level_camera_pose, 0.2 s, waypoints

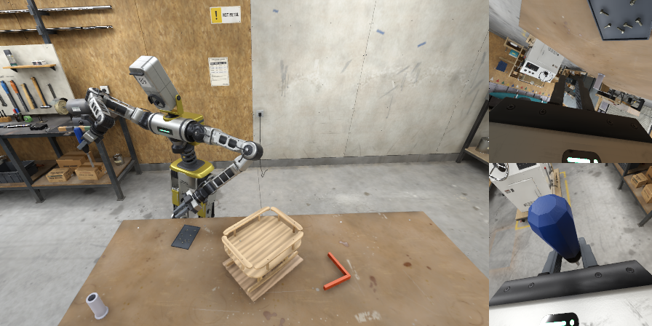R -864 506 1092, -80 61 -2, -2 0 100, 32. L -366 793 868, -80 48 -35, 49 21 -84, 20. Base. Camera 944, -2 51 86, 100 4 0
R284627523420561498498500600032 L409698467420548465549521416020 B500500500

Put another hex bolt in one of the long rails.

R284626523420560498498500600022 L412709470423553463549510413020
